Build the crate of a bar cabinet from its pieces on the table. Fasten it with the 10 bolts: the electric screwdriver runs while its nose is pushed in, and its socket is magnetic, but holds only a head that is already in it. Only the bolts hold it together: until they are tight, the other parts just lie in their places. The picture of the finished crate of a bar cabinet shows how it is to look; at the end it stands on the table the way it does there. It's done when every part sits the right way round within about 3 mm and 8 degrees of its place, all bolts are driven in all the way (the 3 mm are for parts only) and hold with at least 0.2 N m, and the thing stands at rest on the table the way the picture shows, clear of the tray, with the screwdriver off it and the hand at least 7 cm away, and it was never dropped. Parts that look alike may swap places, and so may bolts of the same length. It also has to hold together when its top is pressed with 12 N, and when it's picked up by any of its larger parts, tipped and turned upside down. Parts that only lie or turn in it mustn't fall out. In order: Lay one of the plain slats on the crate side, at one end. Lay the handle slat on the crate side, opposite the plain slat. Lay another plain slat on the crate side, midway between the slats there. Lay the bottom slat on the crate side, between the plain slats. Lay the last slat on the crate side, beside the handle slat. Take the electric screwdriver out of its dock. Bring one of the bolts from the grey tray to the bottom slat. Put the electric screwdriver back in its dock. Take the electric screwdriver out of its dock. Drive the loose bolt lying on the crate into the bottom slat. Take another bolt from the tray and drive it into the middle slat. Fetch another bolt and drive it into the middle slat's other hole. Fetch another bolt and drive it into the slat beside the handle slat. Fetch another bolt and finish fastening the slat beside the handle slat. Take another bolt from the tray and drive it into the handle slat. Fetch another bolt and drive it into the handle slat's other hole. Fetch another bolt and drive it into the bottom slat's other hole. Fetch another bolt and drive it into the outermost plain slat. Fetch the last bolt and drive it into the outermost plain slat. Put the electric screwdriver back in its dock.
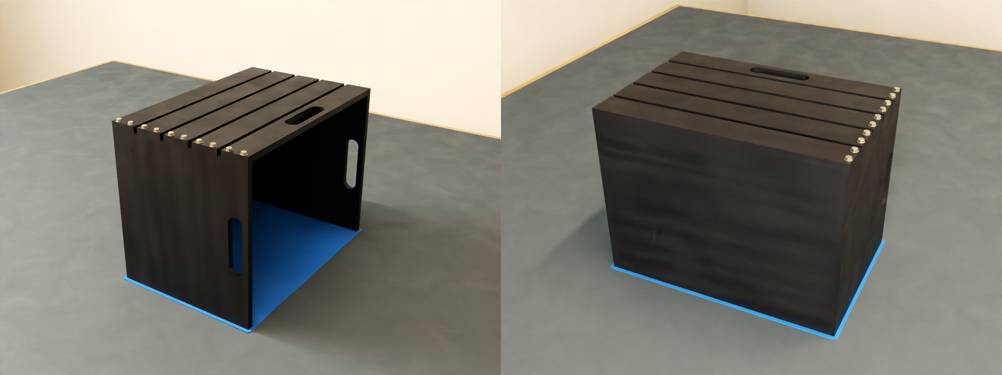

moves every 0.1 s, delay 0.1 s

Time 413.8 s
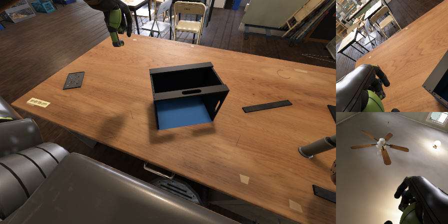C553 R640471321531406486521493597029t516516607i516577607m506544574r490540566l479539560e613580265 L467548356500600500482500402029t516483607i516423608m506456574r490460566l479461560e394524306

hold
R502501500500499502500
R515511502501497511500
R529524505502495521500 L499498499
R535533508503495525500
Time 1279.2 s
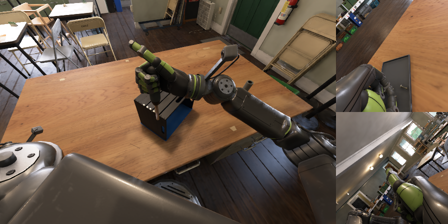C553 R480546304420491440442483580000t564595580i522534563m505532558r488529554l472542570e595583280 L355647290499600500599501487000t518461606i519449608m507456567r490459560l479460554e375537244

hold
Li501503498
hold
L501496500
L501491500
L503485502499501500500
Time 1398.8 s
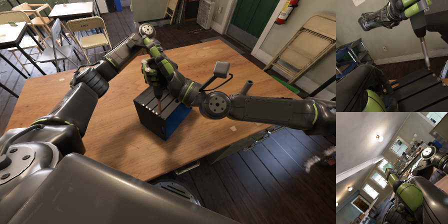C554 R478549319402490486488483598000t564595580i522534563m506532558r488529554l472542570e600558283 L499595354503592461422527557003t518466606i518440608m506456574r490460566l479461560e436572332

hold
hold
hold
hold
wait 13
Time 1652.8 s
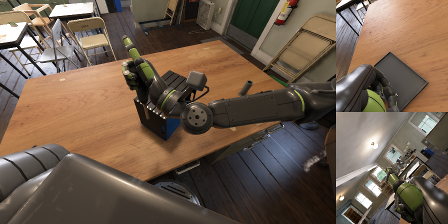C553 R467546314401489498499484599000t564595580i522534563m506532558r488529554l472542570e588547292 L350648280520598505563491423000t518461606i519448608m506456567r490458560l479459554e413604212

Lt500497499
hold
hold
hold
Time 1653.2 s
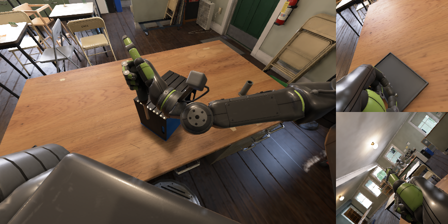C553 R467546314401489498499484599000t564595580i522534563m506532558r488529554l472542570e588547292 L350648280520598505563491423000t518461607i519448608m506456567r490458560l479459554e413603212

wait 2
L501495500
L501490501
L504483502500502500500
L510477505500506499500
L521473509500512499500
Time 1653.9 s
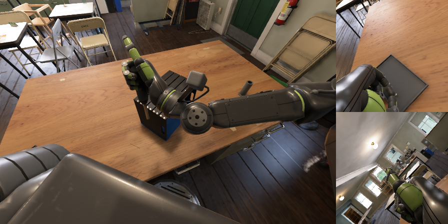C553 R467546314401489498499484599000t564595580i522534563m506532558r488529554l472542570e589547292 L351644280520598505562491422000t518461607i519448608m506456567r490458560l479459554e412602211

L532471513500518498500e493493498
L539471517499522498500i501504498e494502506
L541472520499524498500e491505512
L542474521500525497500e491508518
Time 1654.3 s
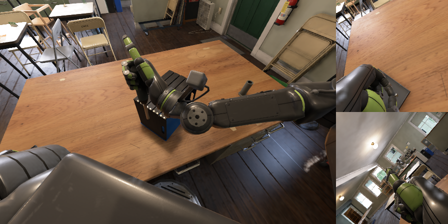C553 R467545314401489498499484599000t564595580i522534563m506532558r488529554l472542570e588547292 L362633285523597499541489410000t518461607i519448608m506456567r490458560l479459554e410600210

L544477521500526497500
L545478521499526497500
R502499500 L546479520499525497500
L545479519499525497500
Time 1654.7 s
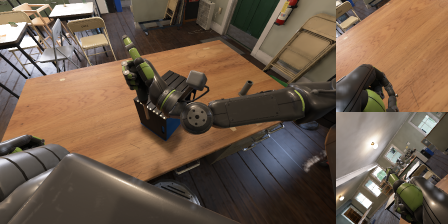C553 R467546314401489498499484599000t564595580i522534563m506532558r488529554l472542570e588547292 L378624293523597491510488401000t518461607i519449608m506456567r490458560l479459554e405601216

L544480519499525497500
L544481520500526497500
L545483520500525497500e475490528
L545484519499525497500i500503497
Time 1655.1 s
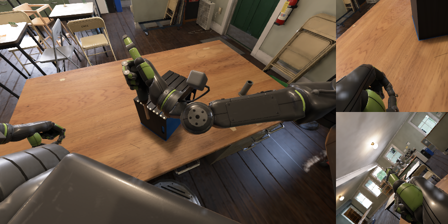C553 R468546314401489498500484599000t564595580i522534563m506532558r488529554l472542570e589547291 L399615301521596480468487406000t518461607i520449608m506456567r490458560l479459554e396598225

L545485518499525497500
R501498500501500499500 L545485519500525497500
R501499500 L545485519500525497500
L545484519500525497500
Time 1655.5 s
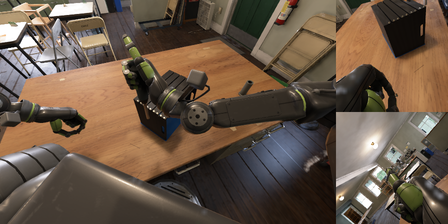C553 R468545314401490498500484599000t564595580i522534563m506532558r488529554l472542570e589547291 L418608309515595471435488425000t518461606i519448608m506456567r490458560l479459554e386593240

L546484518500525497500
L547485518500525497500
L547486518500525497500
L544488517500523497500
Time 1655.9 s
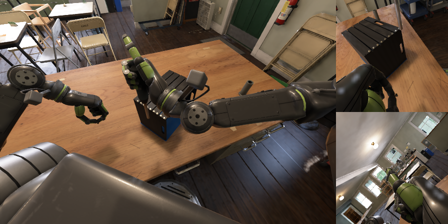C553 R467545314401490498500484599000t564595580i522534563m506532558r488529554l472542570e589547291 L437602317506594466411490455000t518461606i519448608m506456567r490458560l479459554e379583264

L540489516500521497500
L536490515500520497500
L535492515501520497500e518416550
L535493516501519497500
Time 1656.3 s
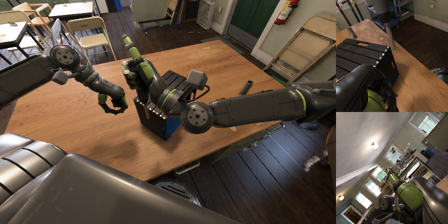C553 R468545314401490498500484599000t564595580i522534563m506532558r488529554l472542570e589547291 L454598323497593464401492487000t518461606i519448608m506456567r490458560l479459554e378555288

L539494517500521497500
L542493519500523497500
L545494518500524497500
L545495516500524496500
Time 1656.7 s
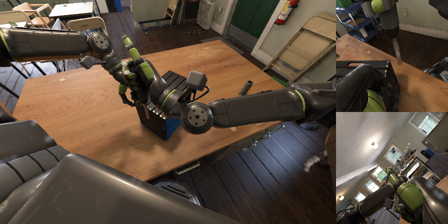C553 R467546314401490498500484599000t564595580i522534563m506532558r488529554l472542570e588547291 L469596331488593466402494519000t518461606i519448608m506456567r490458560l479459554e396529310

L543498515500524496500
L540501514500522497500
L531506510500517498500
L520511505500511499500
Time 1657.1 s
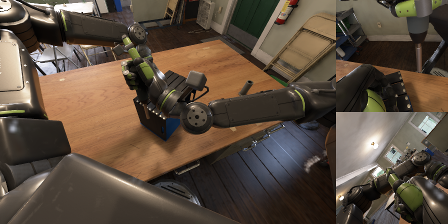C554 R467546314401490498500484599000t564595580i522534563m506532558r488529554l472542570e588547291 L487595338481594471414499552000t518461606i519448608m506456567r490458560l479459554e421526326

L510512502501506499500
L503510500
L500506499e504500501
hold
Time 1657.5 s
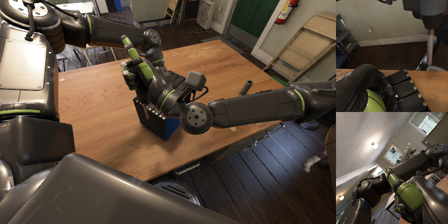C554 R467546314401490498499484599000t564595580i522534563m506532558r488529554l472542570e587547291 L492600340479594473421500561000t518461606i519448608m506456567r490458560l479459554e429529330

hold
hold
hold
hold
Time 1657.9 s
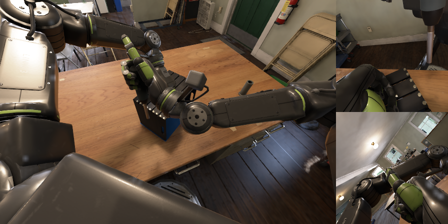C554 R467545314401490498499484599000t564595580i522534563m506532558r488529554l472542570e588547291 L492601340479594473421500561000t518461606i519448608m506456567r490458560l479459554e429528330

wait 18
L500500499
L500502499500500501500
L500504499
L501505499e506499501
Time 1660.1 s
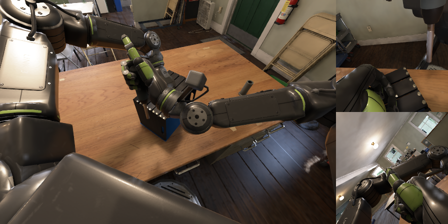C554 R467546314401490498499484599000t564595580i522534563m506532558r488529554l472542570e588547291 L492602340479594473421499561000t518461606i519448608m506456567r490458560l479459554e430528330

L501505499
R501498498 L501503499
L500502498
hold
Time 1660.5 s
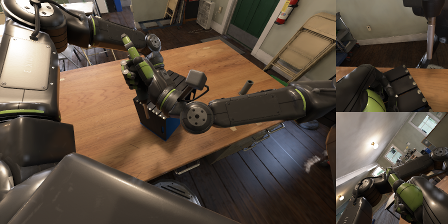C554 R467545314401490498499484599000t564595580i522534563m506532558r488529554l472542570e588546291 L492604340479594473421499561000t518461606i519448608m506456567r490458560l479459554e431528330

hold
L501499499
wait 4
L501499498
hold
Lt500498500
hold
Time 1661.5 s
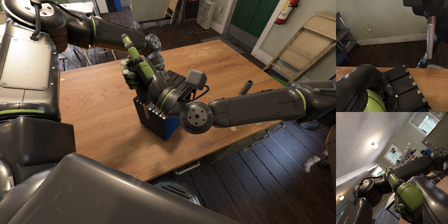C554 R467545314401490498499484599000t564595580i522534563m506532558r488529554l472542570e588546291 L492604340479594473421499561000t518461606i519448608m506456567r490458560l479459554e431528331

hold
Li501504497
hold
hold
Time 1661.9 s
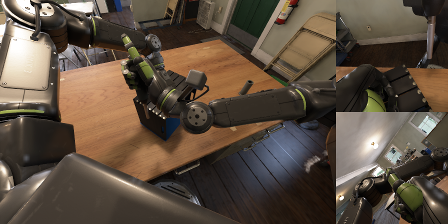C554 R467545314401490498499484599000t564595580i522534563m506532558r488529554l472542570e588546291 L492604340479594473421499561000t518460606i519448608m506456567r490458560l479459554e431528331

hold
Lt500499500i500502499
Lt500499500i500501500
Lt500502500i500498500
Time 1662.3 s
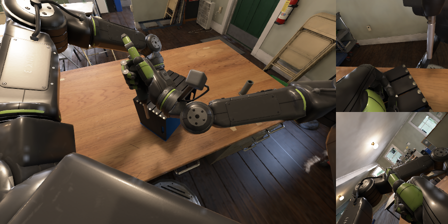C554 R467545314401490498499484599000t564595580i522534563m506532558r488529554l472542570e588546291 L492604340479594473421499561000t518460606i519448608m506456567r490458560l479459554e431528331

Lt500504500i500496500
Lt500507502i499492500m500500501r500500501l500500501
Lt500508502m500501503r500501503l500501502
Lt500507501m500501505r500502503l501502503
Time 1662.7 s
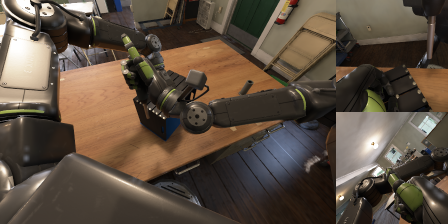C554 R467545314401490498499484599000t564595580i522534563m506532558r488529554l472542570e588546291 L492604340479594473421499561000t518464607i519443608m506456568r490459561l478459555e431528331

Lt500506500m500500505r500501503l501502503
Lm500500502r500500502
Lt499502500m500500502r500500502l500500502
Lt500499500r500500502
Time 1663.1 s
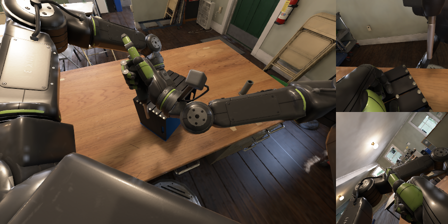C554 R467545314401490498499484599000t564595580i522534563m506532558r488529554l472542570e588546291 L492604340479594473421499561007t518471607i518440608m507457573r490460565l479461559e431528331

Lt500497499
L501498499t500497499
L501495499t500497500i500501500
L500489499500499500500
L498480500500496499500e488497496
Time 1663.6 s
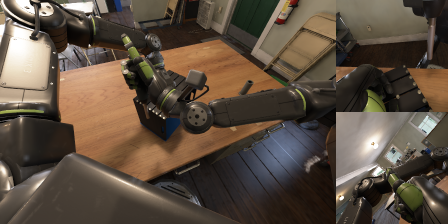C554 R467545314401490498499484599000t564595580i522534563m506532558r488529554l472542570e588546291 L492603340479594473421499561004t518468606i518440608m507457574r490460566l479461559e431528330

L496470503501491497500t500499500
L493460507502485495500
R501499500 L491456509502480493500
R503499506 L489457511503477491500
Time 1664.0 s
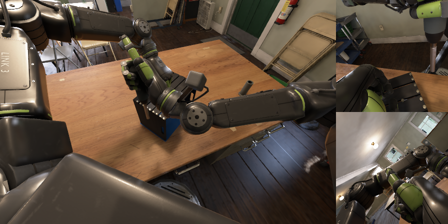C554 R467546314401490498499484599000t564595580i522534563m506532558r488529554l472542570e588547291 L490590343489595472411503546002t518466606i518441608m507457574r490460566l479461559e422525326

R506499515 L489467512503475490500
R510499526 L489487513503473490500
R513500532 L489508513503473490500
R513501534501500500500 L490526512503473489500
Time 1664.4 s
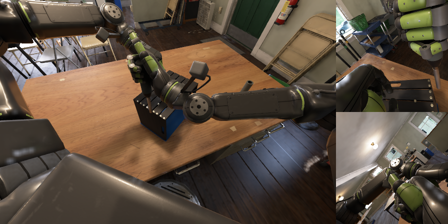C553 R470546323401490498499483599000t564595580i522534563m506532558r488529554l472542570e590549290 L487580349513596477402516510002t518466606i518441608m507457574r490460566l479461559e406525317

R511503531 L491533510503475490500
R509506524 L494527506502481493500
R507507516 L497517503502488496500
R505506509e499508500
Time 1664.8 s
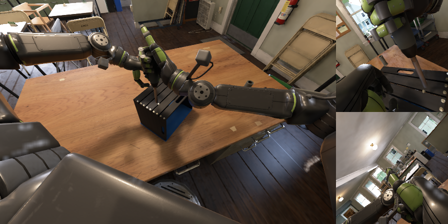C554 R474548335401489497499483599000t564595580i522534563m506532558r488529554l472542570e593556288 L484592353531594487406528480002t518466606i518441608m507457574r490460566l479461559e393534309

R503504504 L500501499
hold
hold
hold
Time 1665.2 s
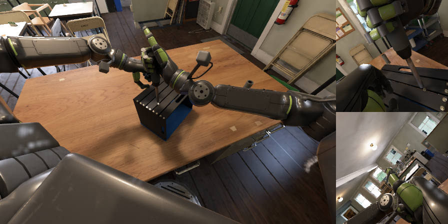C554 R475550337401489497499483599000t564595580i522534563m506532558r488529554l472542570e592559288 L483593354532594488407529478002t518466606i518441608m507457574r490460566l479461559e392536308

hold
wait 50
R501499499
R502501498
R504503497
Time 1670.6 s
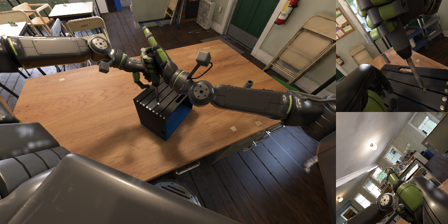C554 R475550337401489498499483599000t564595580i522534563m506532558r488529554l472542570e592559288 L483593354532594488407529478002t518466606i518441608m507457574r490460566l479461559e392536308

R504504497
R503504498
R502503498
R502502498
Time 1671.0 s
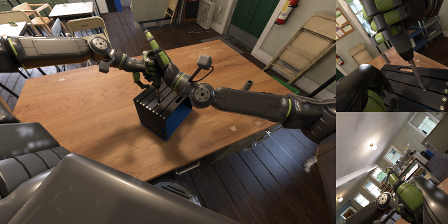C554 R476552337401489498499483599000t564595580i522534563m506532558r488529554l472542570e593561288 L483593354532594488407529478002t518466606i518441608m507457574r490460566l479461559e392536308

hold
R501500499
hold
hold
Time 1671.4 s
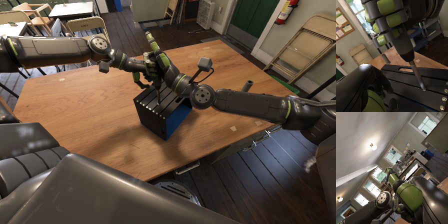C553 R476553337401489498499483598000t564595580i522534563m506532558r488529554l472542570e594562287 L483593354532594488407529478002t518466606i518441608m507457574r490460566l479461559e392536308

hold
hold
hold
hold
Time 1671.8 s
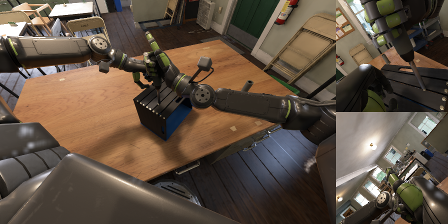C553 R476553337401490498499483599000t564595580i522534563m506532558r488529554l472542570e593562288 L483593354532594488407529478002t518466606i518441608m507457574r490460566l479461559e392536308

hold
hold
hold
hold
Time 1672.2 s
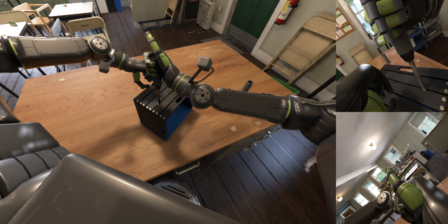C553 R476553337401490498499483599000t564595580i522534563m506532558r488529554l472542570e593561288 L483593354532594488407529478002t518466606i518441608m507457574r490460566l479461559e392536308

R501500498
hold
hold
hold
